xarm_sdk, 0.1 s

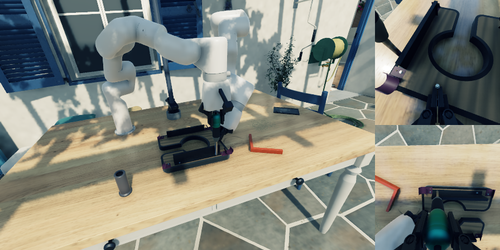R 532 71 200, 1 0 -100, -2 -100 0, 36. L 438 135 54, 16 -60 -78, -97 -26 0, 2. Camera 1072 -183 487, -86 22 -46, 29 95 -8
right.set_servo_cartesian([531.9, 71.1, 200.5, -179.9, -0.4, -1.0])
right.set_gripper_position(346)
left.set_servo_cartesian([438.1, 134.8, 54.4, -179.9, -38.4, -75.0])
left.set_gripper_position(16)

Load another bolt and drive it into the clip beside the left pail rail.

right.set_servo_cartesian([530.8, 70.2, 195.0, -180.3, 0.1, -0.8])
right.set_gripper_position(0)
left.set_servo_cartesian([438.3, 135.7, 52.2, -180.0, -38.2, -74.8])
left.set_gripper_position(0)
